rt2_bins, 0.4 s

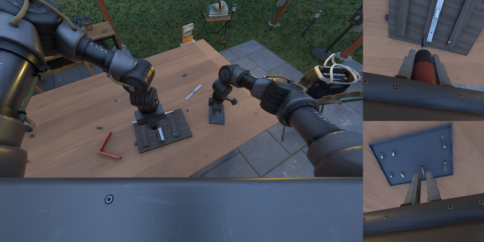R 590 -196 41, 0 0 -100, -100 10 0, 13. L 420 127 178, 0 1 -100, 34 -94 -1, 32. Base. Head 0 60. Camera 118 1 750, 50 0 -87, 0 -100 0

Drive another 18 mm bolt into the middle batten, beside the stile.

0 128 128 127 128 128 128 226 128 128 128 128 128 128 231 128 128 128 128 128
